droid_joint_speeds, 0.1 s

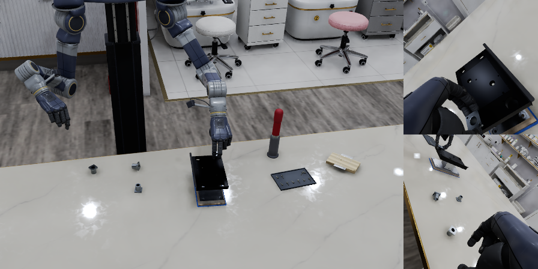R joints 63 17 -32 111 53 -98 -49, 423 -270 163, 14 11 -98, 75 63 18, 18, tips 15 24 125, 15 70 125, 6 44 74, -10 40 66, -21 39 59. L joints 41 42 -47 73 30 -63 1, 628 285 105, 6 -1 -100, -100 8 -6, 21, tips 14 -28 124, 24 -64 125, 6 -65 125, -10 -43 56, -22 -42 51. Torso joints 592. Base. Camera 1972 -73 1149, -80 18 -57, 21 98 2

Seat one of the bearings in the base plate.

[0.00, 0.00, 0.00, 0.00, 0.00, 0.00, 0.00, 0.82, 0.000, 0.000, 0.000, 0.000, 0.000, 0.000, 0.000, 0.000, 0.000, 0.000, 0.000, 0.000, 0.000, 0.000, 0.000, -0.01, -0.02, -0.01, 0.00, -0.02, 0.01, 0.01, 0.93, 0.000, 0.000, 0.000, 0.000, 0.000, 0.000, 0.000, 0.000, 0.000, 0.000, 0.000, 0.000, 0.000, 0.000, 0.000, 0.000, 0.000, 0.000, 0.00]
